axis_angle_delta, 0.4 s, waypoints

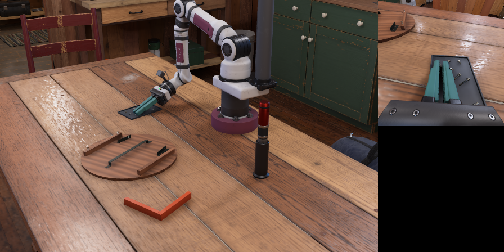R 264 -273 775, 92 13 -37, 14 -99 0, 6. Camera 964 1347 1509, -45 -79 -41, -86 50 -2

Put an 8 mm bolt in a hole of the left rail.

position: 0.6 0.7 3.1; rotation: -0.66 0.01 0.75 5.2; gripper: 0.0
